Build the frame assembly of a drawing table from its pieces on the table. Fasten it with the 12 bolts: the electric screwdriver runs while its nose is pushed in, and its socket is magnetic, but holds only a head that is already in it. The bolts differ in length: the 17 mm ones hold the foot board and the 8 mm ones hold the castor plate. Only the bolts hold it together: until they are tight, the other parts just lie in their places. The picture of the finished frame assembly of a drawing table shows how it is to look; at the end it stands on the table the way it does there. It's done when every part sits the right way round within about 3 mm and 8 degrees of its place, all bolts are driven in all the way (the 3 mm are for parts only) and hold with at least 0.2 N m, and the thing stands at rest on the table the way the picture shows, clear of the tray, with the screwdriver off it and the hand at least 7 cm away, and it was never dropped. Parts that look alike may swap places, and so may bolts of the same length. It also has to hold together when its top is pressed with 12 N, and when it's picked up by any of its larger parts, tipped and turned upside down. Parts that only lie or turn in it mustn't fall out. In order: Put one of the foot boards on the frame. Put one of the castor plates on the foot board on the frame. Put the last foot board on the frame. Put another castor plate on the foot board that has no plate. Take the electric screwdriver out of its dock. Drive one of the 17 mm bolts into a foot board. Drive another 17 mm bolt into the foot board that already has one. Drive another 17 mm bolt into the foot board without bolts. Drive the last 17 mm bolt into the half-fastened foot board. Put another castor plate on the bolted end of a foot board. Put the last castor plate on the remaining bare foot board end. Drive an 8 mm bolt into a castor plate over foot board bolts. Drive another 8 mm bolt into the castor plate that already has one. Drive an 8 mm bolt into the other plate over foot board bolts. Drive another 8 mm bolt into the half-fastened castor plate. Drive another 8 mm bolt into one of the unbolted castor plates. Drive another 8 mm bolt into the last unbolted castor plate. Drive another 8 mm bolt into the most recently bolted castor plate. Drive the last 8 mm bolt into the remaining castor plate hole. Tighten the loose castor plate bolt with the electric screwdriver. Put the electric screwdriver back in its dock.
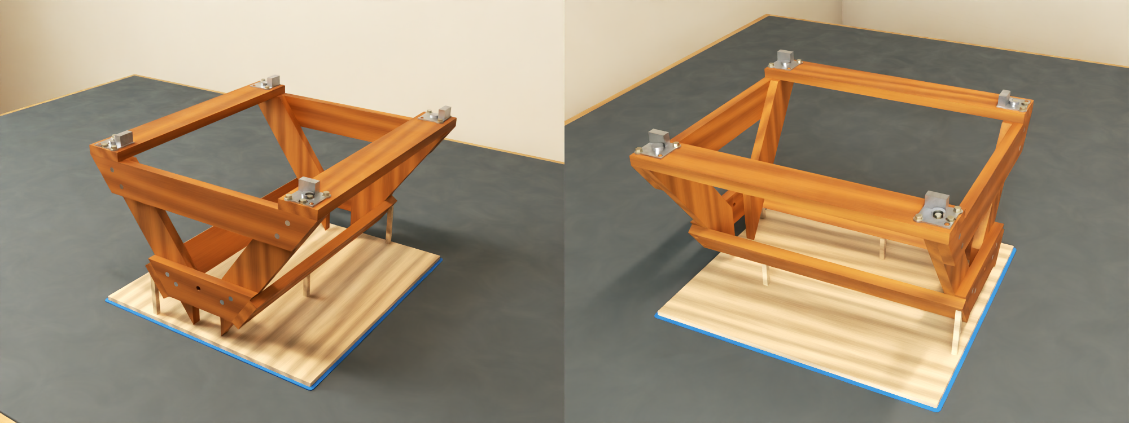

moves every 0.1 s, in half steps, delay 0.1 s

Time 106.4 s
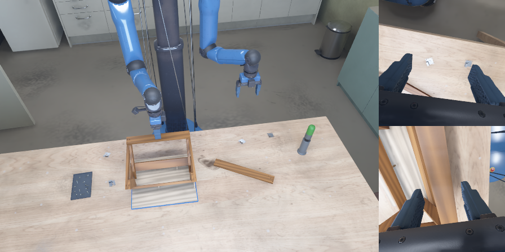C548 R457770486499600500489500599062e429728559 L572767546500600500599500512094e522733604

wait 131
L500500500500500500496
R492498501500502500500 L506506498
R484498504500504500500 L512514493501500502483
R466500507497510499500 L524528486503498501500
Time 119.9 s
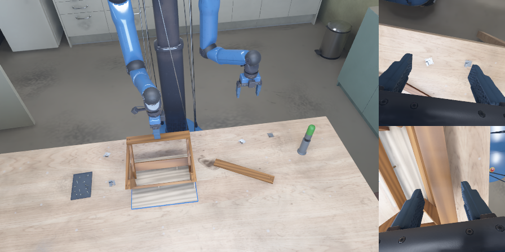C548 R456770487499600500490500600062e428729560 L573769546499600500599501512089e523734603

R446500511495516498500 L538544476505496502470
R427500517493522499500 L548560470506496504500
R414502522493526499500 L556570469505498502478
R408504522495528498500 L558574468503498503500
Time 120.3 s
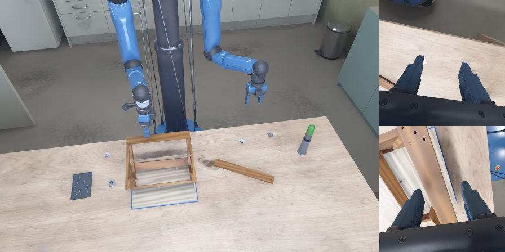C548 R438770491501600495509505599062e422732569 L585784539496600505599503515041e531733595

R406504523496530500500 L558574468501498502477
R406508525496530500500 L559574465500498500500
R406512525496528501500 L563574464497498499500
R406514523498528501500 L564572461494498496500
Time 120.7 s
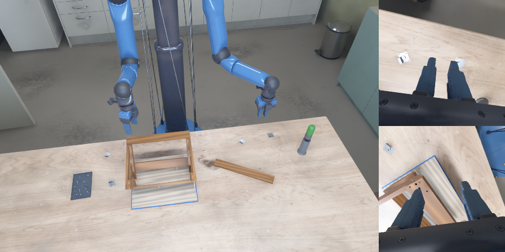C548 R420772496500600492528508596062e418733578 L596798532495600505599504516022e542730584

R406516525498528501500 L563572459493498492500
R406518525499528503500 L550568469493500492500
R409520526499526503500 L529564482493500494500
R417520525501524502500 L512552493
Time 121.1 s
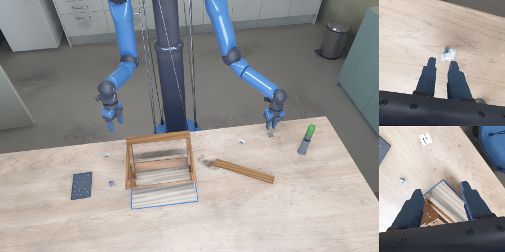C548 R397776502498600491550509586062e417733584 L607815525499600500599501517022e553725575

R427520523501520502500 L504536499
R447514517501514502500 L499520498
R468510511500510500500
R484504504
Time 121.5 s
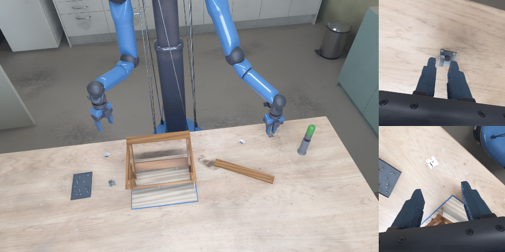C548 R387779506497600491558509581062e417734585 L607819525500600500599500517022e555724573

hold
R498498501499500503500
hold
R500500500
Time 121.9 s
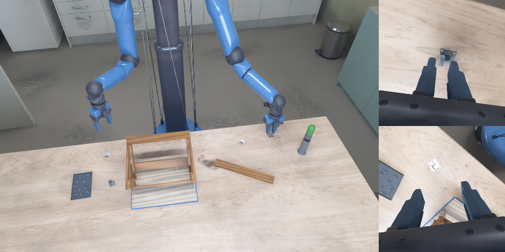C548 R387779506496600491558510581062e417734585 L607819525500600500599500517022e555724573

hold
hold
hold
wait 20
L500506500
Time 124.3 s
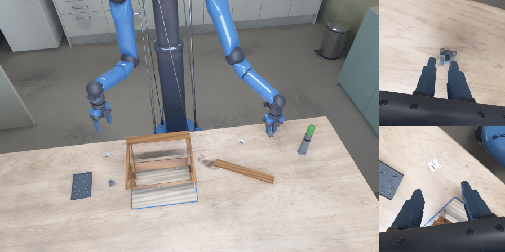C548 R387779506496600491558510581062e417734585 L607819525500600500599500517022e555724573

L498514501
L498518501
L500522500
L501520502
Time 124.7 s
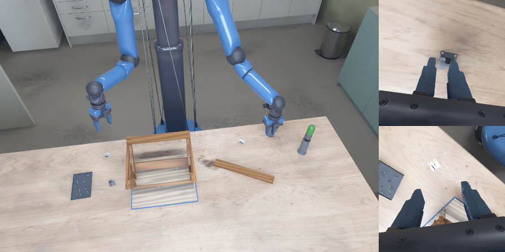C548 R387779506496600491558510581062e417734585 L607824525499600500599501517022e557722571

L501514502
L498508501
hold
hold
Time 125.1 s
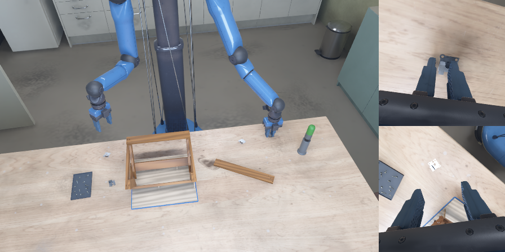C548 R387779506496600491558510581062e417734585 L607825525500600500599500517022e558721570

L500498500500500500478
hold
hold
hold
hold
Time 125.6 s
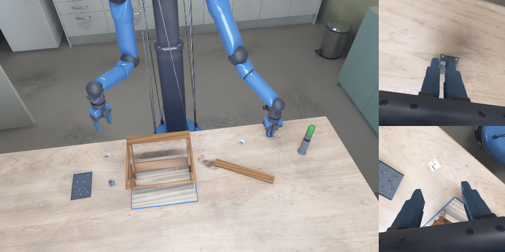C548 R387779506496600491558510581062e417734585 L607825525500600500599500517007e558721570

hold
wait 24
L500492500
L500478500
L485464495503496501500
